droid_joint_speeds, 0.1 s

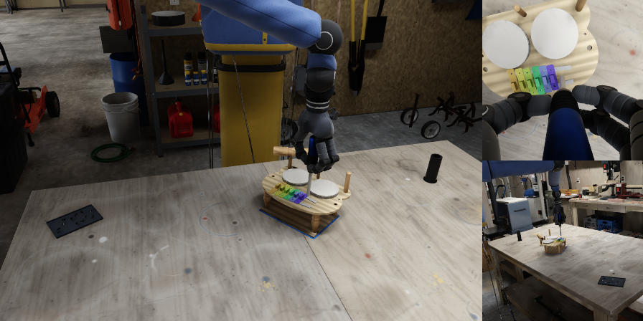R joints 93 0 -111 79 -70 7 135, 772 183 218, 0 0 -100, 82 57 0, 18, tips 0 -22 158, 15 20 160, -15 18 160. Torso joints 862. Base. Camera 1749 16 793, -87 -3 -50, -4 100 0

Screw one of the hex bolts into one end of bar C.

[-0.02, -0.01, -0.01, -0.04, 0.01, -0.01, -0.02, 0.98, 0.000, 0.000, 0.000, 0.000, 0.000, 0.000, 0.000, 0.000, 0.000, 0.000, 0.000, 0.000, 0.00]
